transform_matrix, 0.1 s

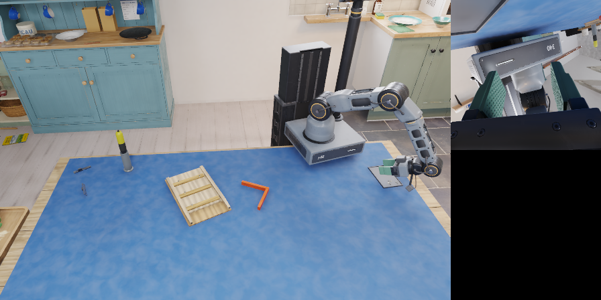R 353 170 92, -70 -58 -42, 60 -80 10, 60. Base. Camera 1235 -831 1085, -76 22 -61, 30 95 -3
matrix: 0.391 0.596 -0.701 0.353 0.182 -0.797 -0.576 0.170 -0.902 0.097 -0.420 0.092; gripper: 0.060
base: 0.000 0.000 0.000

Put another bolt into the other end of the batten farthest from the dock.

matrix: 0.368 0.651 -0.664 0.368 0.267 -0.758 -0.595 0.202 -0.890 0.041 -0.453 0.076
